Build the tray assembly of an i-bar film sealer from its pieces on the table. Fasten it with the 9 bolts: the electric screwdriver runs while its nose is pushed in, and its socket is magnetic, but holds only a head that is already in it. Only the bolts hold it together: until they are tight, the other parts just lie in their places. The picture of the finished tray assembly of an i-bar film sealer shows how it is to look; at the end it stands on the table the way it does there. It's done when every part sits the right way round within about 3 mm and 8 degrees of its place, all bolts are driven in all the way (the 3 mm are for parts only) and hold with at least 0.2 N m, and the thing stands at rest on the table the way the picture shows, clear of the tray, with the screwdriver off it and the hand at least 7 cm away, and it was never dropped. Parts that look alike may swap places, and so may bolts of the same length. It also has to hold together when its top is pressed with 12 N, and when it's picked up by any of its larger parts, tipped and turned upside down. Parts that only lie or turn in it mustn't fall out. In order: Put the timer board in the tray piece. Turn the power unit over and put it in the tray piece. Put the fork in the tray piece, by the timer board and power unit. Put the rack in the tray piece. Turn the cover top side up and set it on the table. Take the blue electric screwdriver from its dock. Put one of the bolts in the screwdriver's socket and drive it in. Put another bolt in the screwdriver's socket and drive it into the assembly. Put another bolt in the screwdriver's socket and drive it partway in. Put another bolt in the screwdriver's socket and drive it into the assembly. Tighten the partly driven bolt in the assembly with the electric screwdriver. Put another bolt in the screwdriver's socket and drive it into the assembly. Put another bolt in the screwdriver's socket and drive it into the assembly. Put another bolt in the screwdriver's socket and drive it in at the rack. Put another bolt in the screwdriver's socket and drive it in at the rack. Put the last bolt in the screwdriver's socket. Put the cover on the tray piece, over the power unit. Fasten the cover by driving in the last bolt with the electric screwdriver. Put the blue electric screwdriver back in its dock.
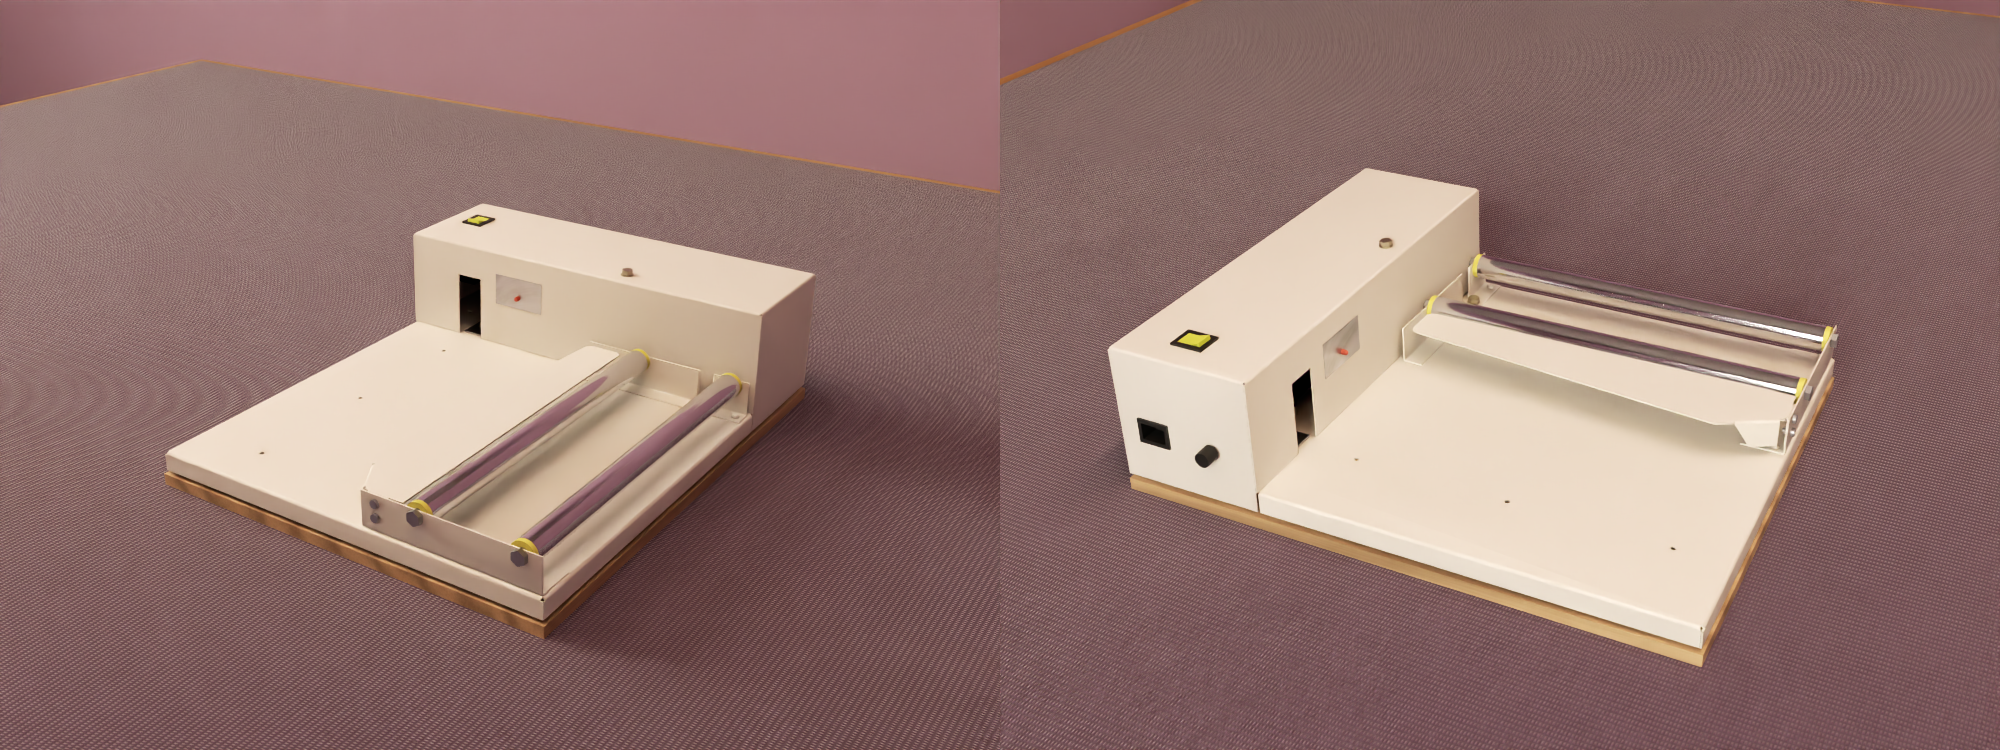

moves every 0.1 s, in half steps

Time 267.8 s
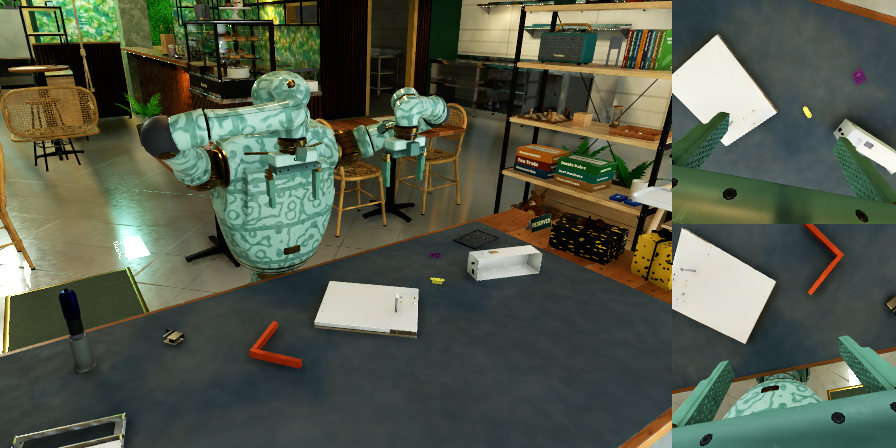C523 R476602526500600499415499448110e405557507 L548607576498600499586502551110e581567638

hold
R498500501
hold
L498498501
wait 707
B498504500
B495512500
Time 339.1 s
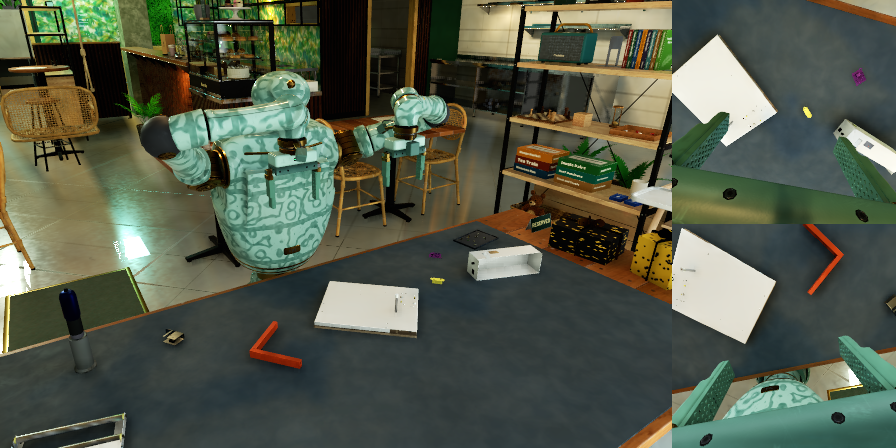C523 R476602526500600499415499448110e405557507 L548606576498600499586502551110e582567638

B491521500
B488528500
R502498504 B485534500
B482539500
B481542500
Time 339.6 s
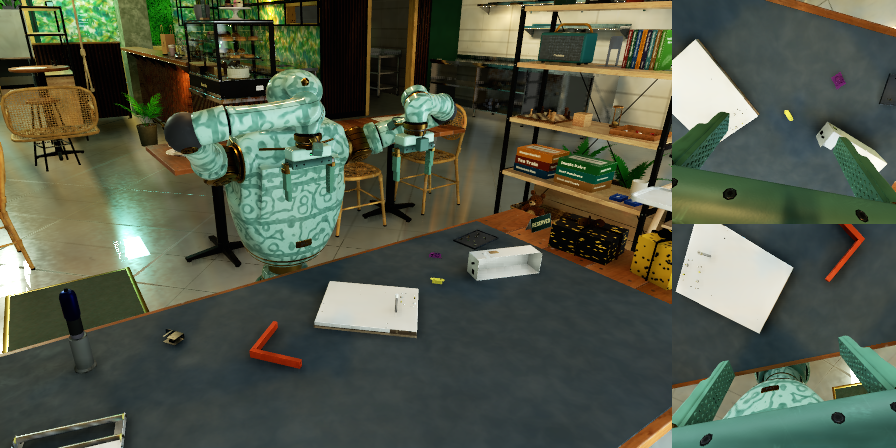C523 R484602539500600499415499448110e415557521 L557606588498600499586502551110e591567652

B481543499
L501500502 B481543499
B482541500
B484537500
B486531500
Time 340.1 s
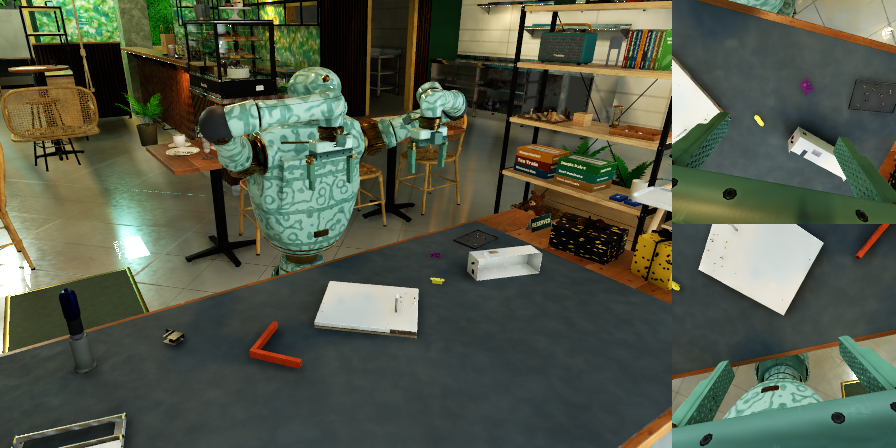C523 R500602561499600499414499448110e429557541 L572606611498600499586502551110e605567672

B489524500
B493516500
B497507500
hold
hold
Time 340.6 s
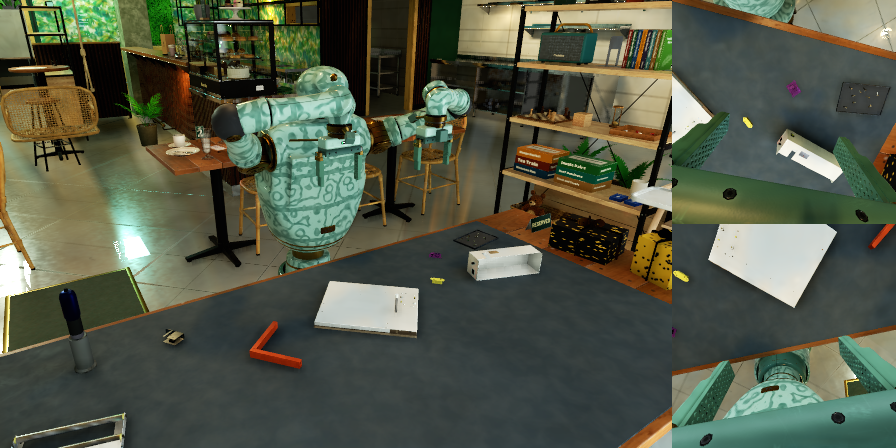C523 R504602567499600499414499448110e433557547 L576607617498600499586502551110e610567678

hold
hold
hold
hold
hold
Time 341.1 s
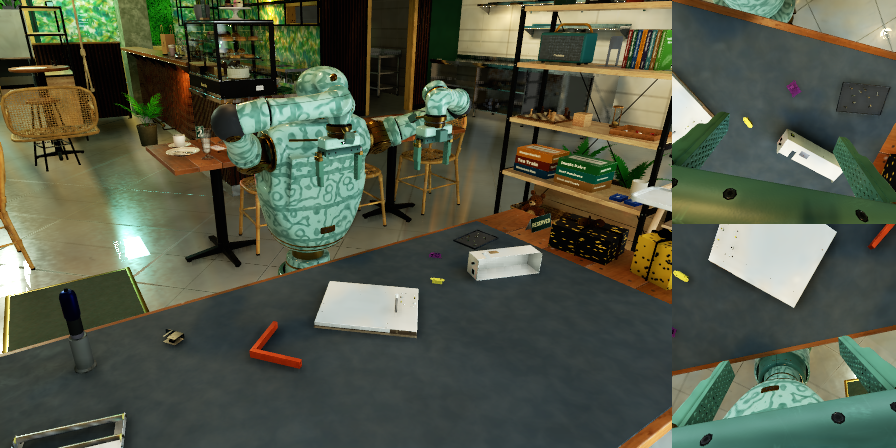C523 R504602567500600499414499448110e433557547 L576606617498600499586502551110e610567678

hold
hold
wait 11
L498500501500500500483
L500508500500496500500
L501520502500492500472
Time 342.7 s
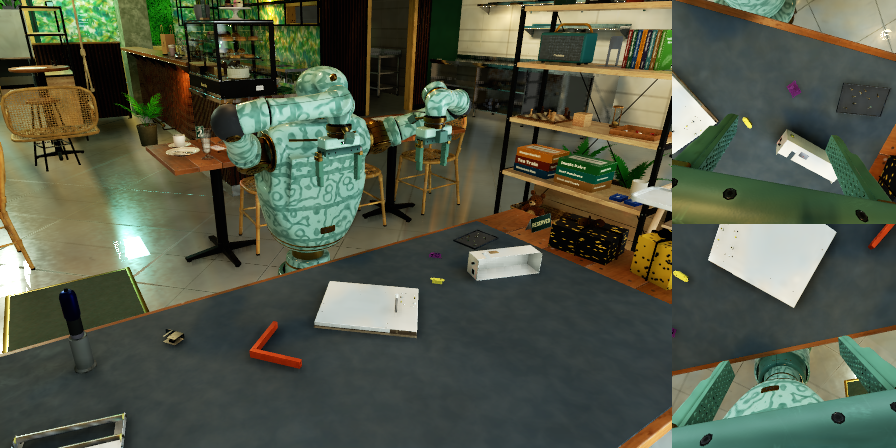C523 R504602567500600499414499448110e433557547 L576607617498600499585502552093e610568678

L504542503500484500500
L504564503500474500488
L506582504500466500500
L511594504500462500500
L512600506500460500500
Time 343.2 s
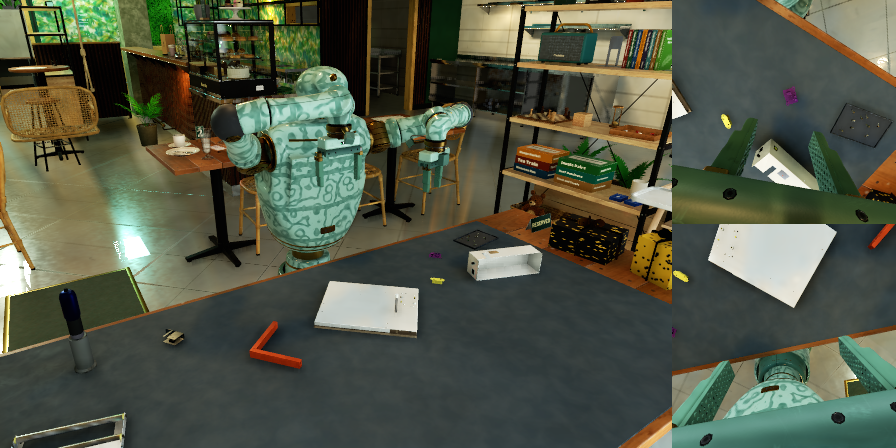C523 R504602567500600499414499448110e433557547 L578626617499600499570501572055e612576680

L512602506498458501500
L512604506497458499500
L512604507499460498500
L512602506500462500500
L510598502498464501500
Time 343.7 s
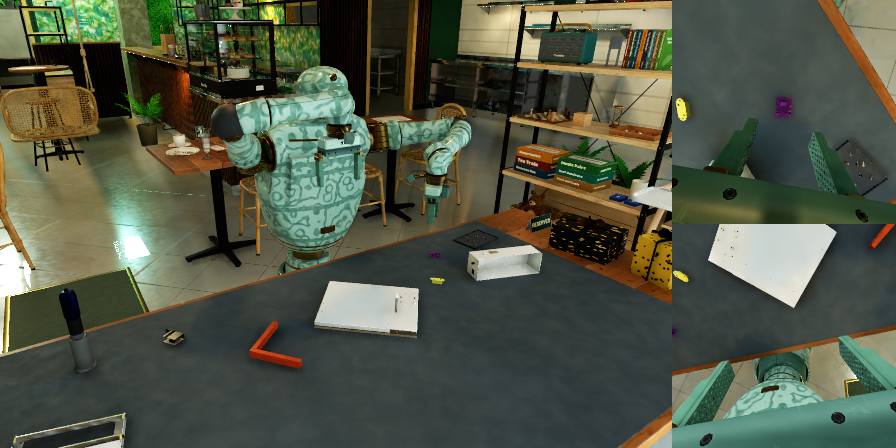C523 R504602567500600499414499448110e433557547 L581653618499600499539501592055e614588681

L508586503497470499500
L506566504497480499500
L502546504499490498500
L501526502
L500512500
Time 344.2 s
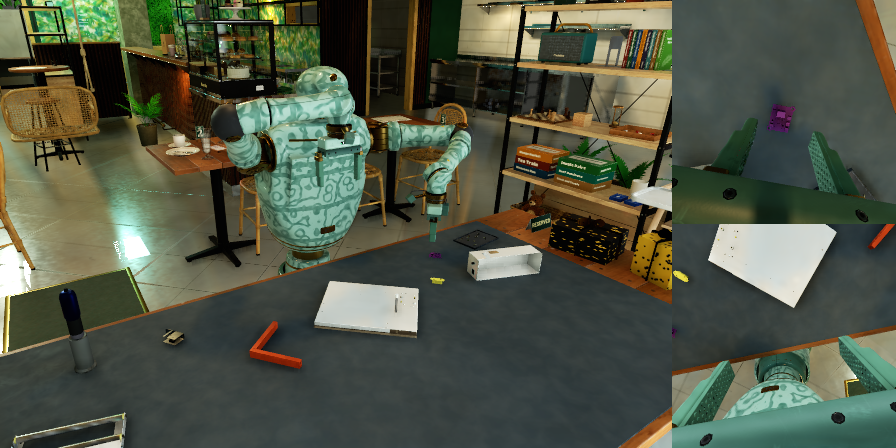C523 R504602567500600499414499448110e433557547 L582670619500600499523501597055e615595680

L500504500498500501500
hold
hold
hold
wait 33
L500498500500500500495
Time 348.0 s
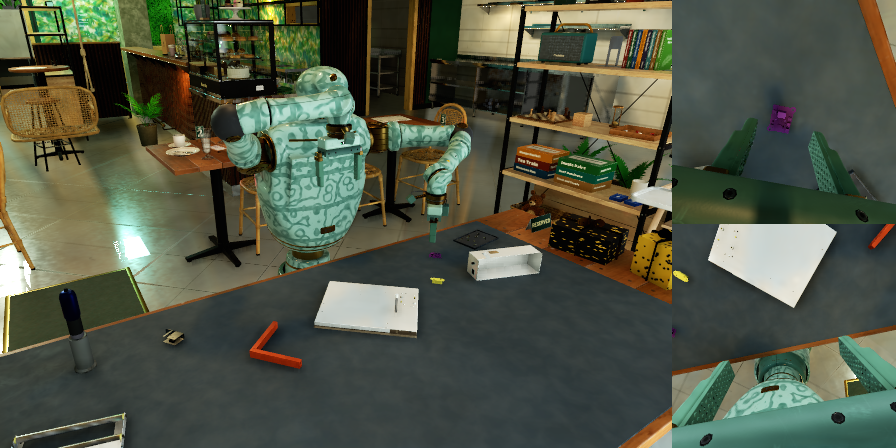C523 R504602567499600499414499448110e433557547 L582670618500600498523502597055e615595680

L500502500
L500510500500500500484
L498520501
L497530499500498500487
L497538499
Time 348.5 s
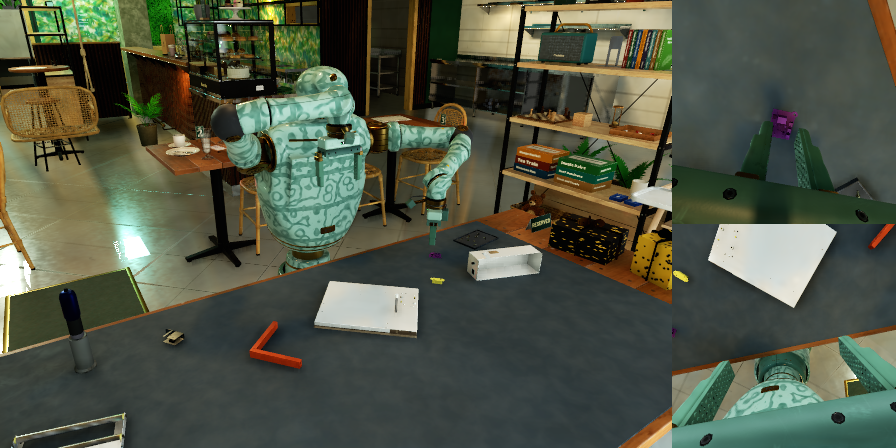C523 R504602567500600499414499448110e433557547 L582675618499600498522502597024e615597679

L499540498500500500496
L499536498
L499530498
L499520498
L500512500
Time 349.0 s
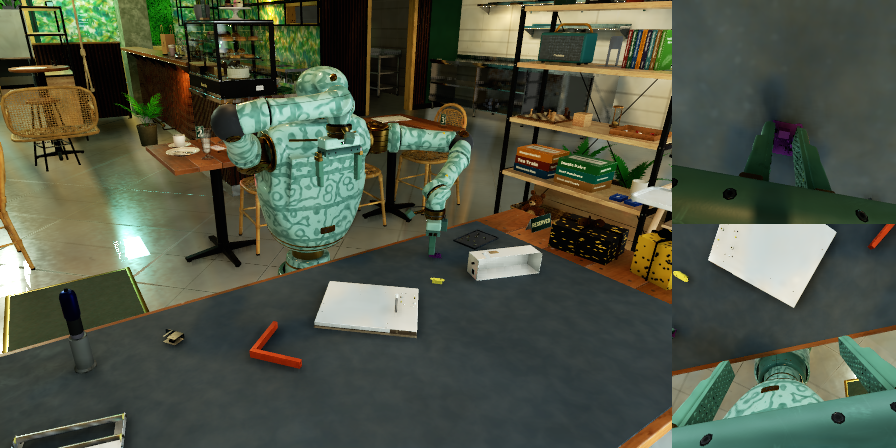C523 R504602567499600499414499448110e433557547 L582684618499600499522502597020e615601676

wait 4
L500500500
hold
hold
hold
L498504501
L498508501
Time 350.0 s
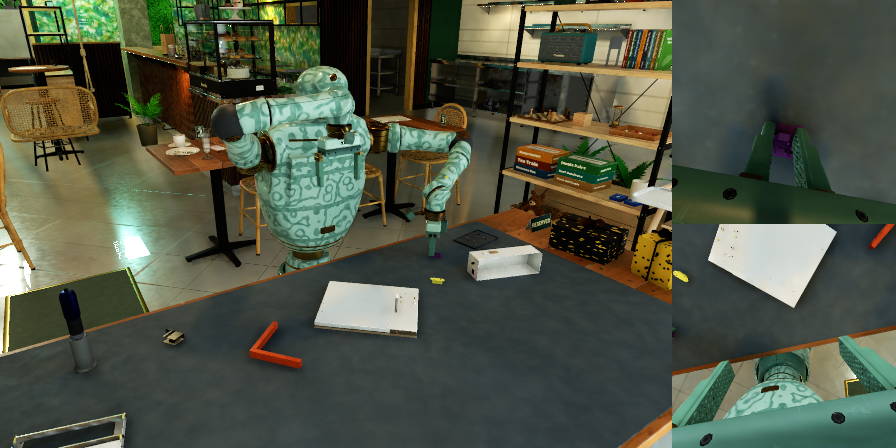C523 R504602567499600499414499448110e433557547 L582685618499600498522502597020e615602676

L501508502
L500500500
hold
hold
L501500502
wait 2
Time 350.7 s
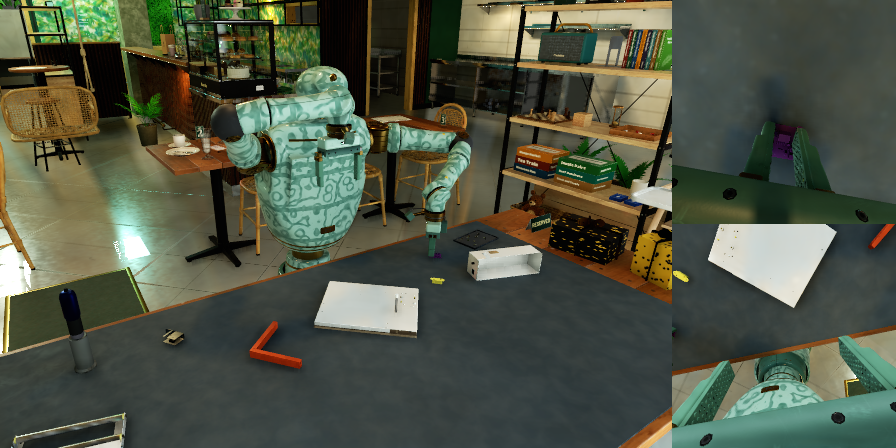C523 R504602567500600499414499448110e433557547 L582685618499600498522502597020e615602676

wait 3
L501500502500498500496
hold
hold
L500500500
L500500500499500498496
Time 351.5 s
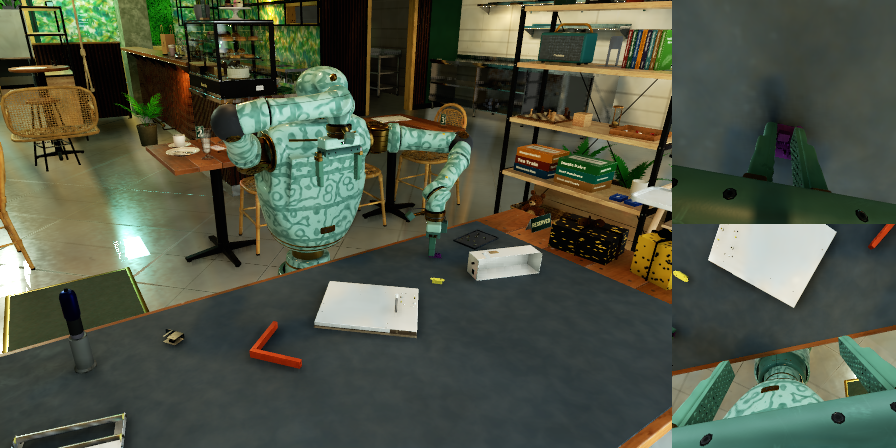C523 R504602567500600499414499448110e433557547 L582685618499600498522502598016e615602676

hold
hold
hold
L500500500500500500497
hold
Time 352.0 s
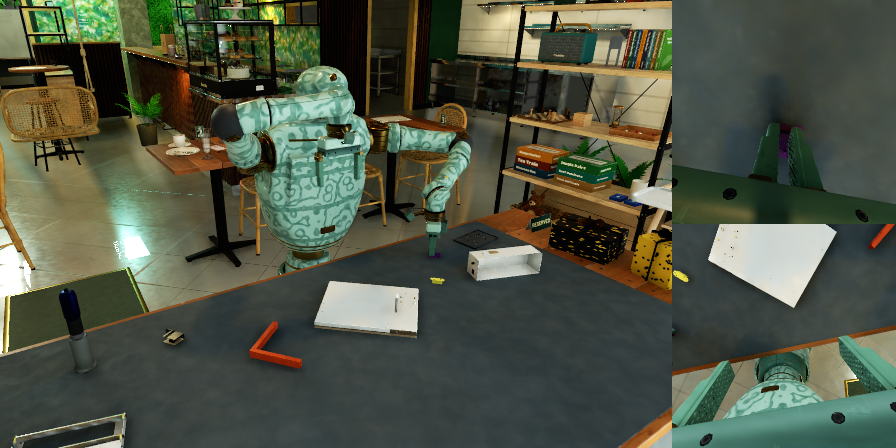C523 R504602567500600499414499448110e433557547 L582685618500600498522502598011e615602676

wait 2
L500500500500500500497
hold
L498498501
L498494501
L498484501
L498474501
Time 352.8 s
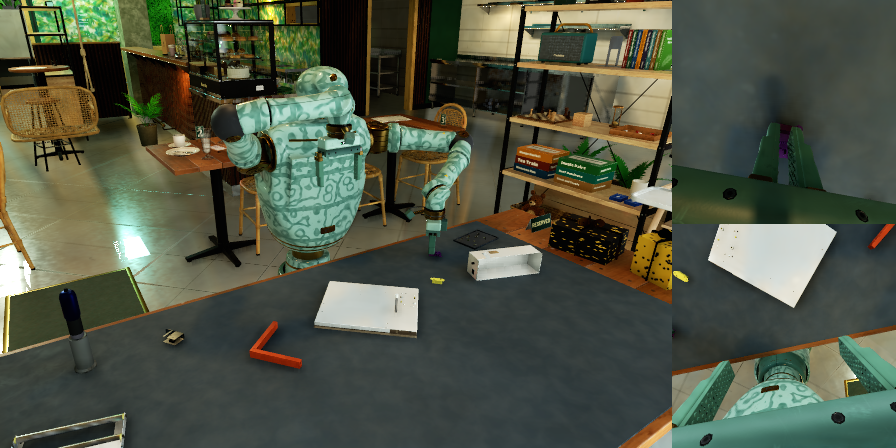C523 R504602567499600499414499448110e433557547 L582683618500600498522502598011e615601677

L498464501
L501456502
L501454502
L501456502
L500466500
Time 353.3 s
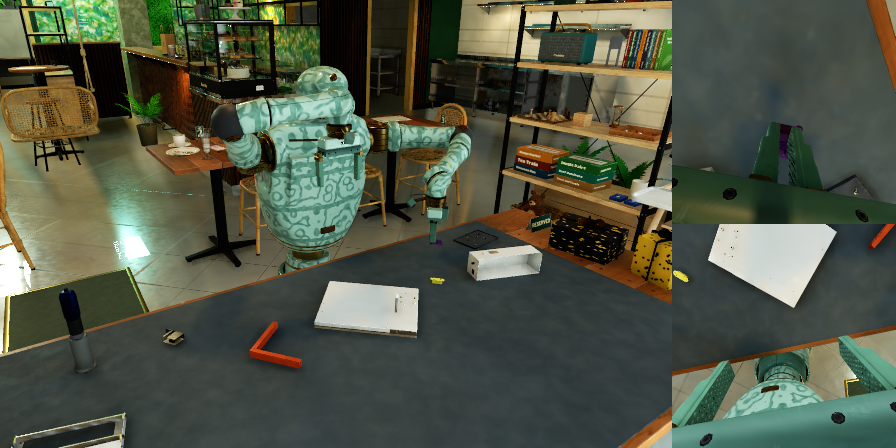C523 R504602567499600499414499448110e433557547 L582673618500600498522502598011e615597679

L498478501
L498490501
hold
hold
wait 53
L499498498
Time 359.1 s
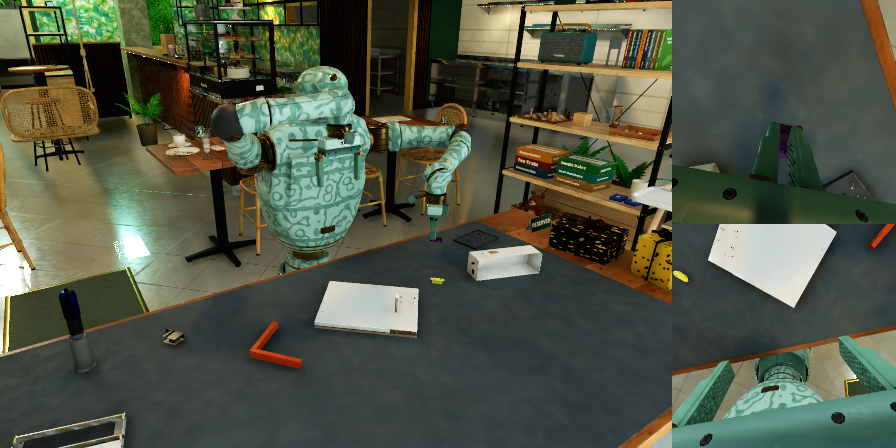C523 R504602567499600499414499448110e433557547 L582670618500600498522502598011e615596680

L496498491
L490500478
L483498459
L477496442
L471496425500498500500
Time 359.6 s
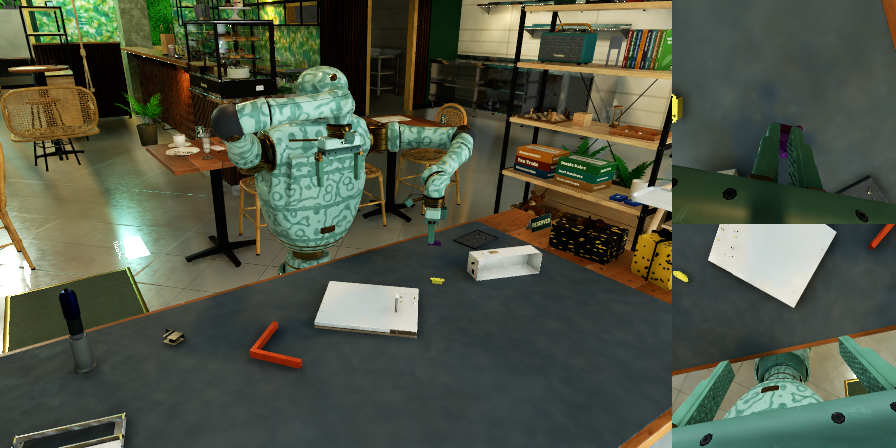C523 R504602567499600499414499448110e433557547 L578670608500600498521502598011e614595670

L464496415
L460496411
L459496413
L458496412
L459496409498498501500
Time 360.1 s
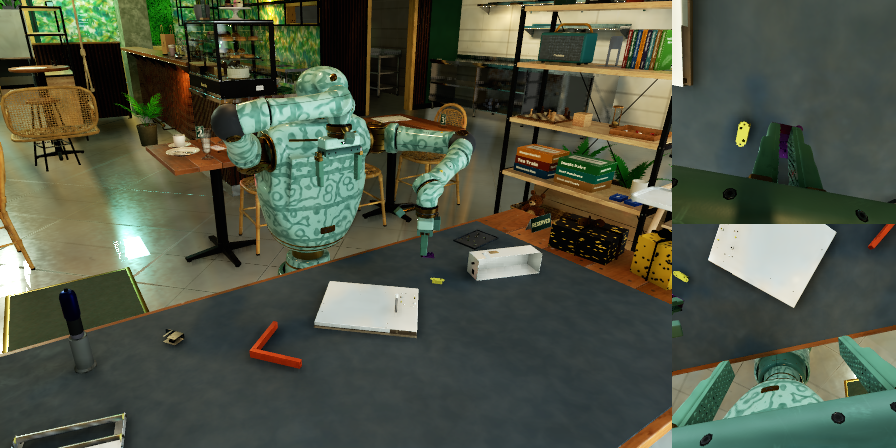C523 R504602567499600499414499448110e433557547 L567669584500600499520501598011e607595644

L459496409
L460498411
L460500411
L459500409
L460498408497498499500
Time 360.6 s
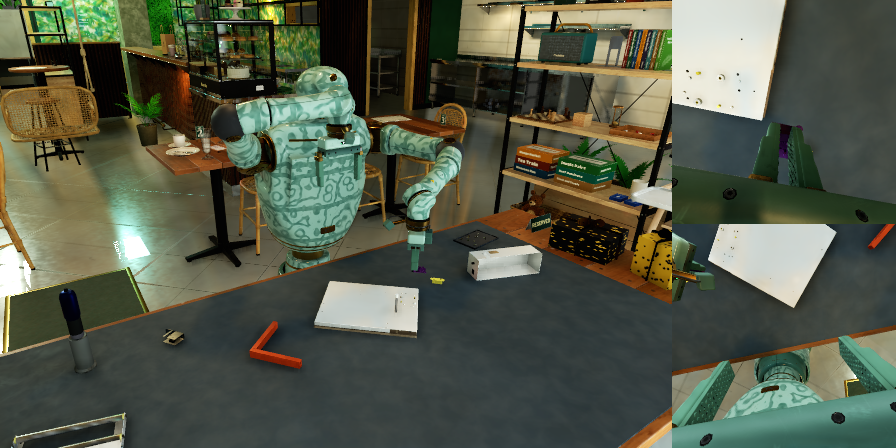C523 R504602567499600499414499448110e433557547 L556669559500600499519501598011e592596623

L461498410
L464500415
L468506424
L477512442
L485514460
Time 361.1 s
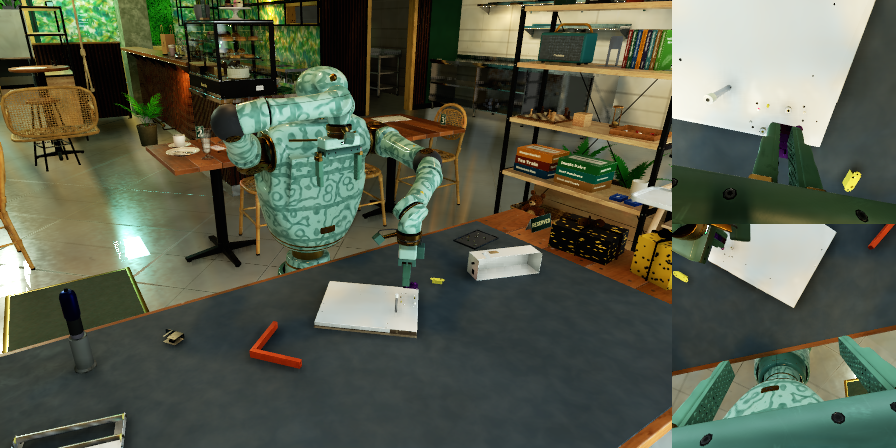C523 R504602567499600499414499448110e433557547 L548671540500600499519501598011e572601608

L493514481
L498512492
L499508498
hold
hold
hold
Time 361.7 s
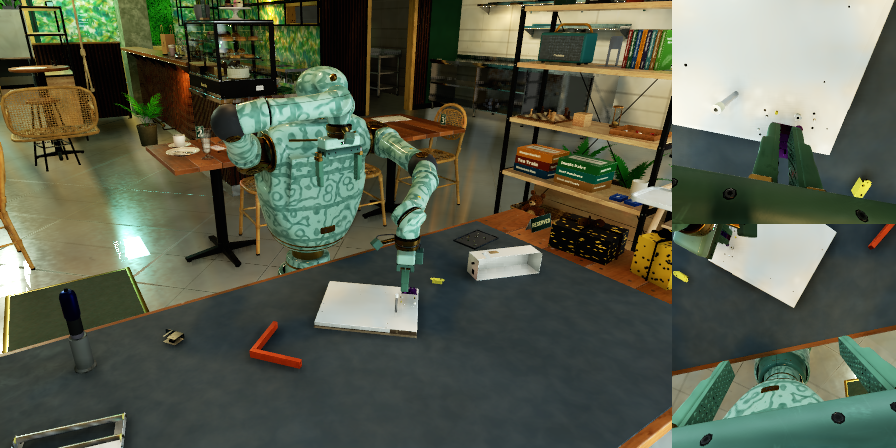C523 R504602567500600499414499448110e433557547 L547673538500600498519502598011e568603606

hold
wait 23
L501500502
L501504502
L501508502
L498512501
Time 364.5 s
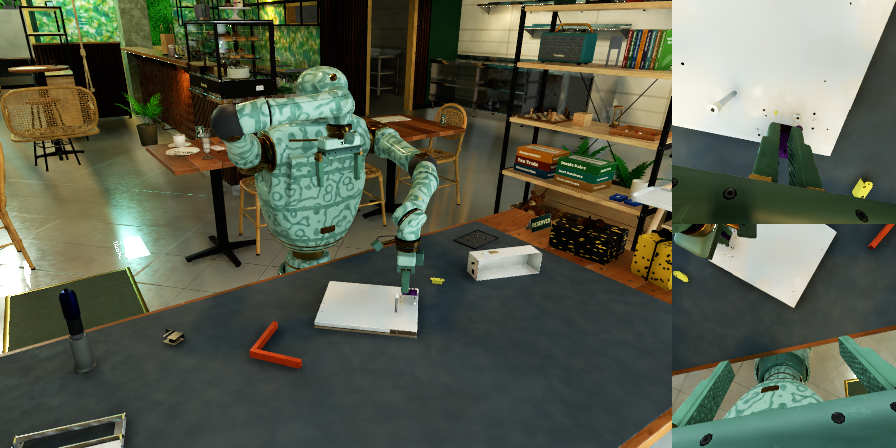C523 R504602567499600499414499448110e433557547 L547674538500600498519502598011e568604606

L496516502
L496520502
L499520503501500502500
L501514502
L500508500
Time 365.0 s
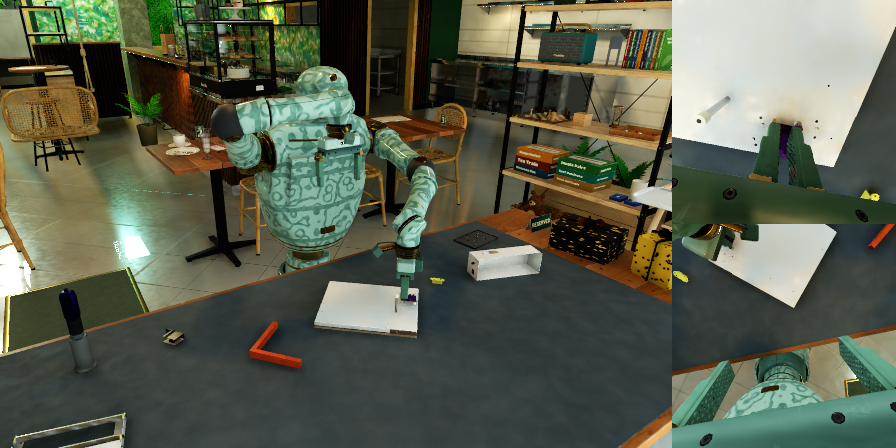C523 R504602567499600499414499448110e433557547 L547679539499600499519502598011e567607606

L498504501
L498504501
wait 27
L501500502
L500498500
L498496501
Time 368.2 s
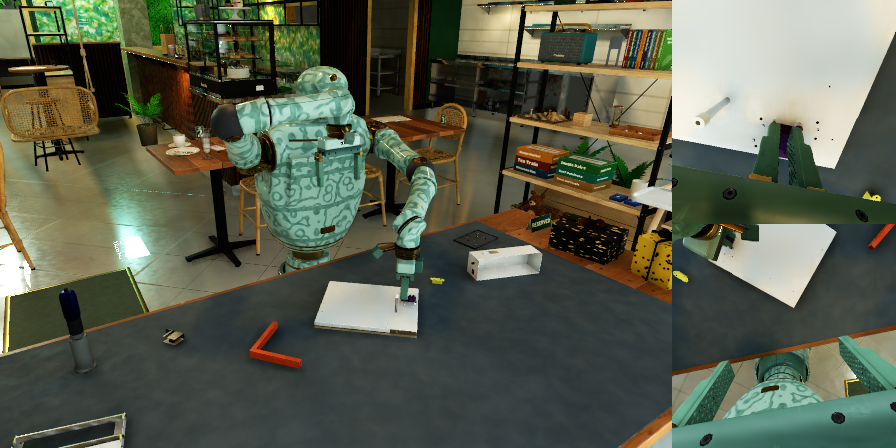C523 R504602567499600499414499448110e433557547 L547679538499600498519502598011e567607606

hold
hold
L498500501
L498502501
hold
L499500503
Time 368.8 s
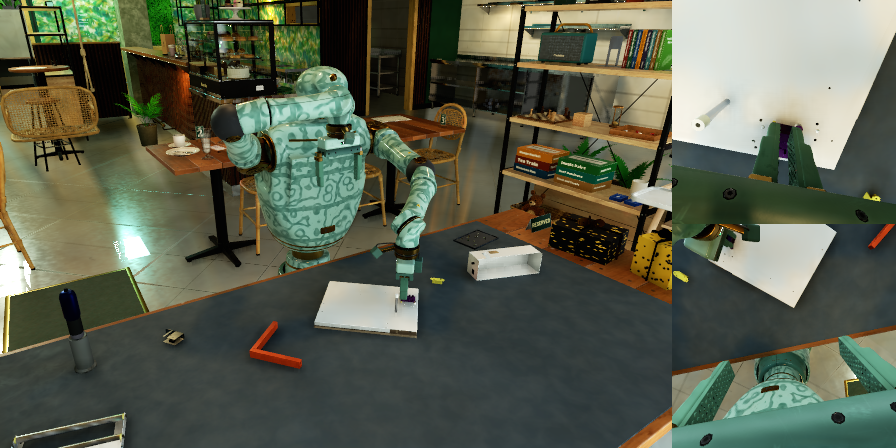C523 R504602567500600499414499448110e433557547 L546680539499600498519502598011e566607606

hold
hold
hold
hold
hold
L500500500
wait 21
L501500502500500500508
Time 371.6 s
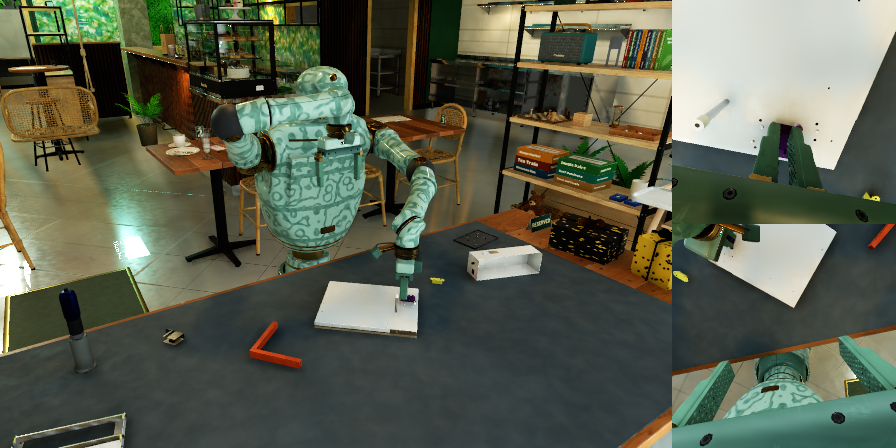C523 R504602567500600499414499448110e433557547 L546680539499600498519502598013e567607606

hold
L501498502
L501494502
L501488502
L500480500
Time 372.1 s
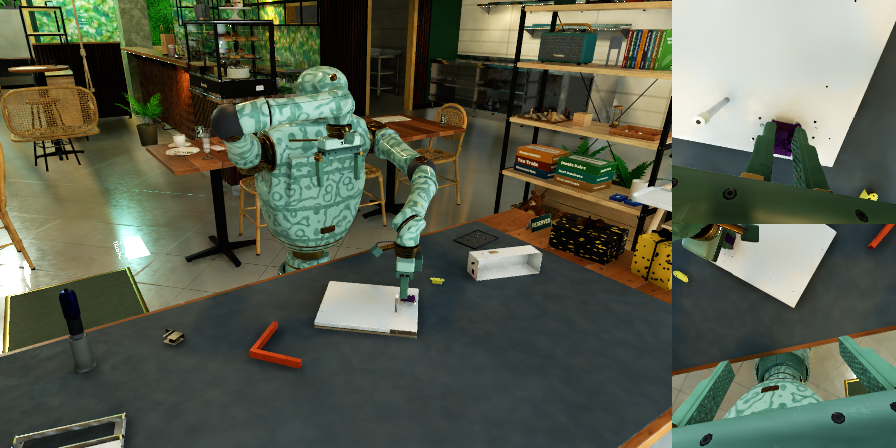C523 R504602567499600499414499448110e433557547 L547679539499600499519502598019e567607607

L500468500500500500505
L501454502
L501442502500500500511
L502432499
L502432499502500499511
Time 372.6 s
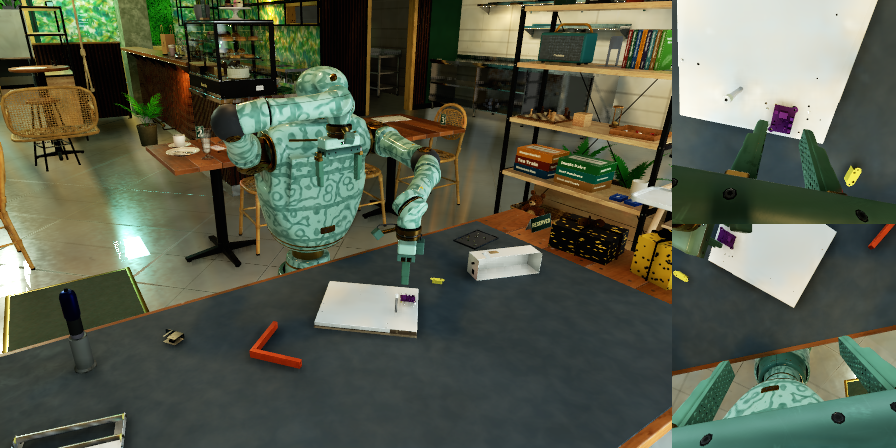C523 R504602567500600499414499448110e433557547 L547664539499600498519502598045e570600607

L499440498
L497454499500500500505e497468499
L498468501
L499480503
hold
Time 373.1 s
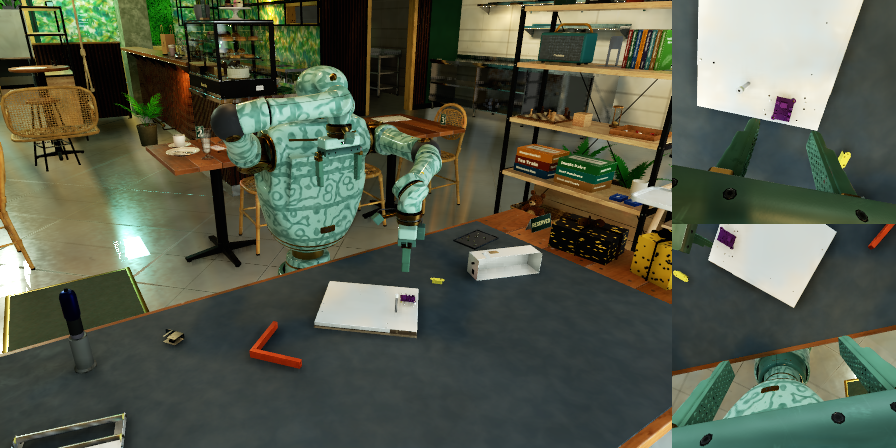C523 R504602567499600499414499448110e433557547 L547655539499600498519502598050e570593607

hold
hold
hold
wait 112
R502502504502498499500
R508508507503494496500
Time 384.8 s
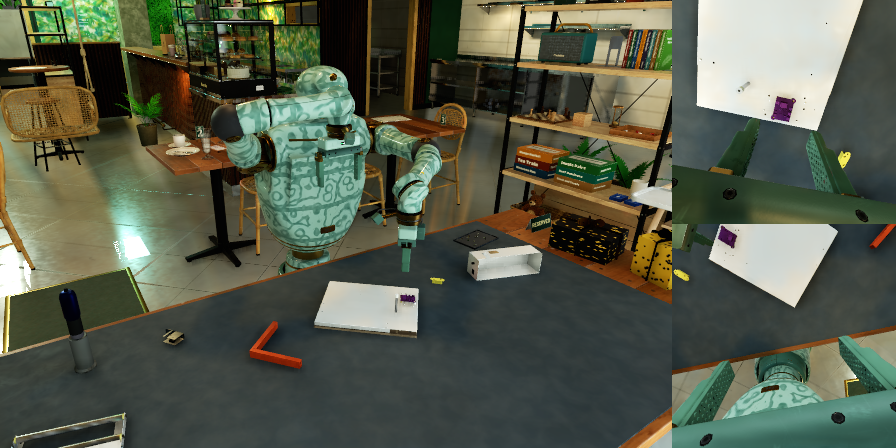C523 R504603567500600500415500447110e433557547 L547655539499600499519501598050e570593607

R514514511504490494500e502502499
R521518516507486492500e503498501
R527522525512484488500e504502500
R533526531515480484500e505506497
R538530537517478481500e507508497
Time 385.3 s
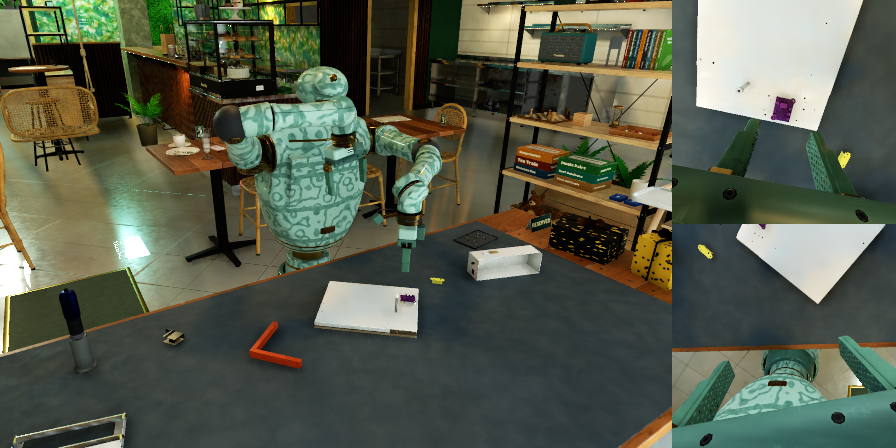C523 R511609573510599510425514436110e435558547 L547655539499600499519501598050e570593607

R544532545520478477500e509508496
R546530554524480475500e508510494
R548526559526482472500e508510494
R552524562531486467500e506512495
R554518563532490465500e506514495
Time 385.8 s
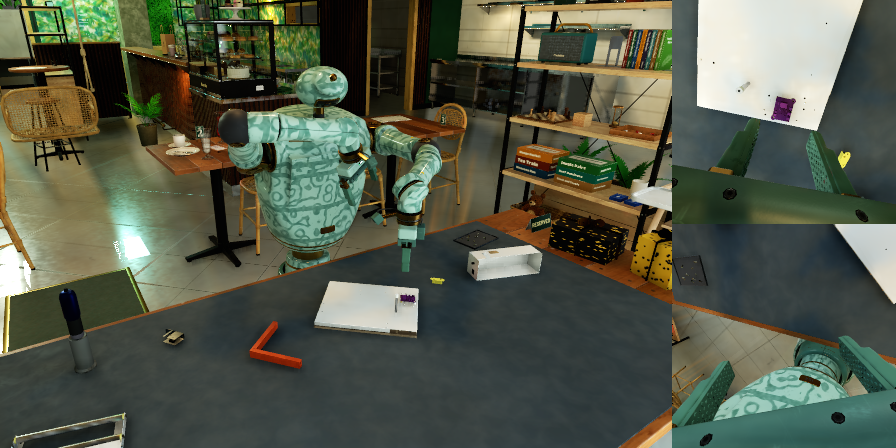C523 R523616586527591532441542431110e438560546 L547655539499600499519502598050e570593607

R554510558533496462500e508514494
R555502554533502462500e508512494
R553498546533510462500e508512494
R555498531531516463500e510516493
R555492513527522465500e508516494
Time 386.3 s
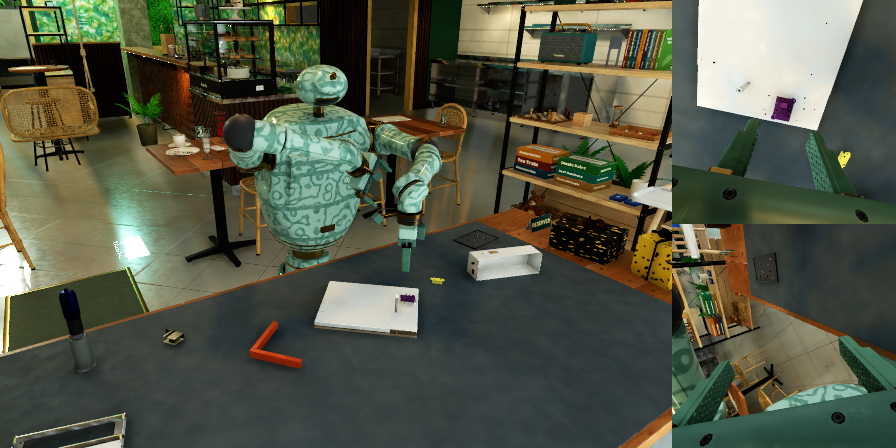C523 R538617598558561554460579453110e441563545 L547655539499600499519501598050e569592607

R550494503524526466500
R546496489518530469500
R540496477514532473500
R532502469510534475500e509506500
R524506462508534479500 Le500500500
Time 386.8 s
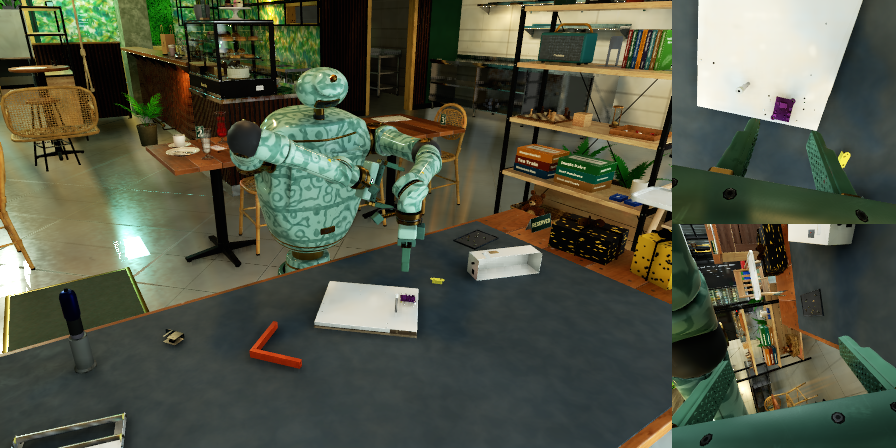C523 R548616595582538543471592473110e443566543 L547655539499600498519502598050e570593607

R520510453504534485500e507510497
R513508458500532487500 Le494494501
R504516463497528490500
R504514463497524495500
R502508468497520495500
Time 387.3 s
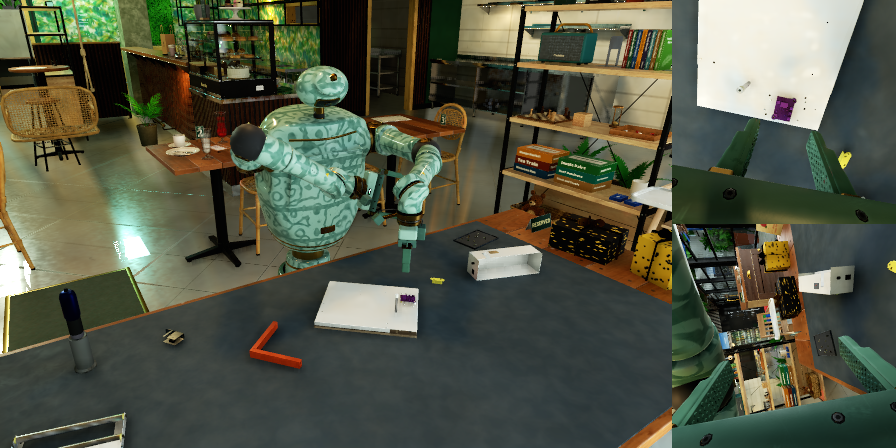C523 R550619583594528520475595481110e445568543 L547655538499600499519501598050e570592607

R498506481498514496500 L497496504
R498504487499510498500
R501502493
hold
hold
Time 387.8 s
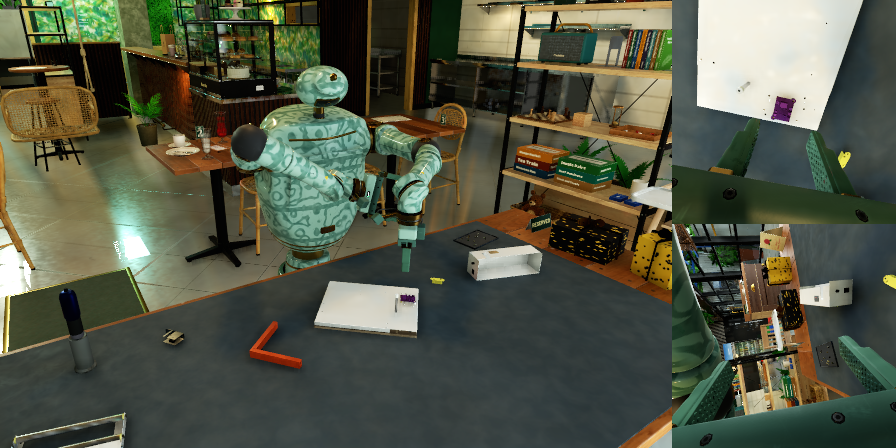C523 R550621580596527512476595482110e446568543 L547655539499600499519501598050e570592607

hold
hold
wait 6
R498502501503502501485
R500510500508504503500
R504522498519510507469
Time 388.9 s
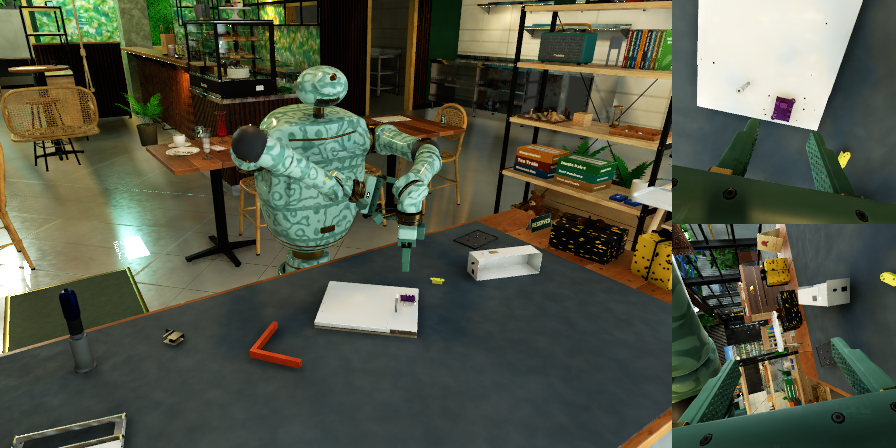C523 R550622579595528511474596487080e446569543 L547655539499600499519501598050e570592607

R509538496536518510500
R513554494550526512485
R515570495562534513500
R517576494569538514500
R516580492573542514500
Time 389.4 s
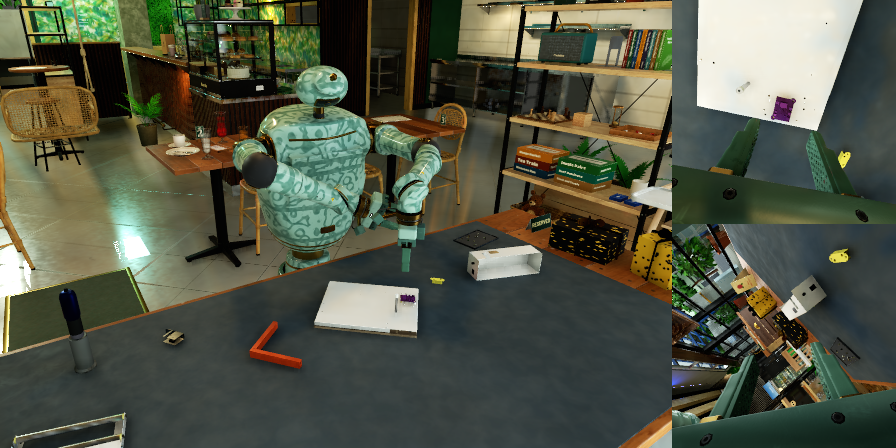C523 R554640577593535501468584544055e452585540 L547655539499600499519502598050e570592607

R516580492572544512500 L502500504
R519580493571546508500 L505500511500506500500
R521580492570548507500 L514500524500514500500
R518576491568548503500 L523500540500524500500
R518574491567548501500 L532502558500534500500
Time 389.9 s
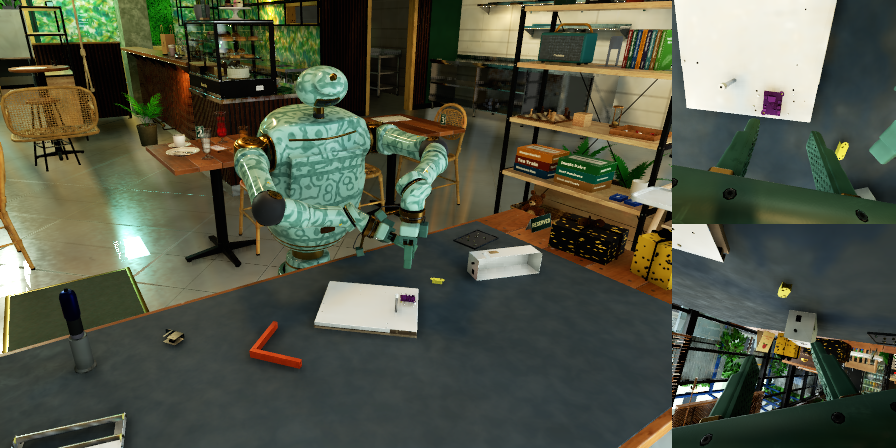C523 R558662576589545488495534594055e455612542 L551655545500600498532502595050e576592610

R520568491560546500500 L539504572500542500500
R523560491547538500500 L544506583500548500500
R525550492533528500500 L547506588502550499500
R524536495520518499500 L548506590503550501500
R518520496508508498500 L548506590503552501500
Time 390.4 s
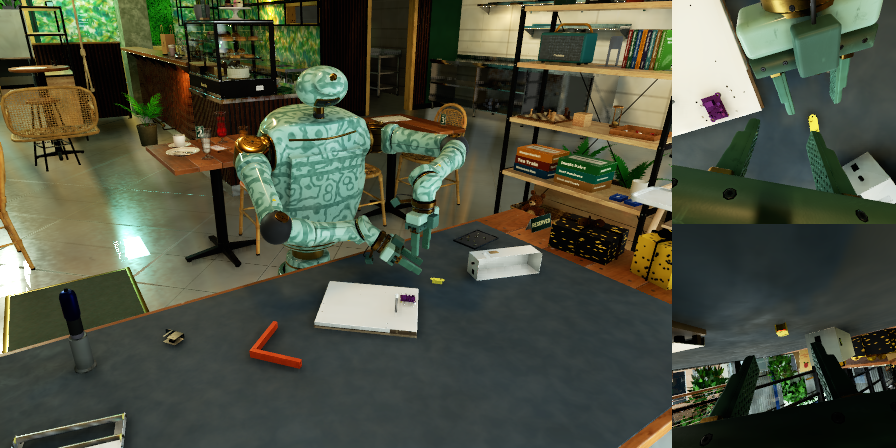C523 R565676574584550481522500598055e459630550 L563657567499600498569502572050e597594628

R513508498 L549504588502552499500
L550504585502552499500
R500498500500500500500 L549506583502552499500
L547508584503550501500
L545508580503546501500
